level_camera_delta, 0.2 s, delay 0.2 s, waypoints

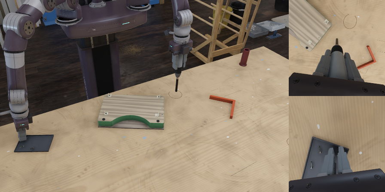R -553 875 818, -17 98 -10, -50 0 87, 11. L 155 646 1048, 0 100 0, 89 0 46, 32. Base. Camera 899, 0 62 78, 100 1 0

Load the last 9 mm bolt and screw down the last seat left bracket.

R500505500499500501503 L500499500500500500490 B501501500
